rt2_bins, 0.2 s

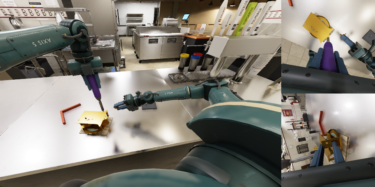R 520 -158 107, 54 74 -39, -9 -41 -91, 24. L 514 -74 295, 0 1 -100, -17 -99 -1, 30. Base. Head -34 38. Camera 101 -48 531, 65 -44 -62, -56 -83 0

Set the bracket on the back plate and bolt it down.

0 124 141 130 101 73 152 255 128 128 124 128 128 128 221 128 128 128 128 128
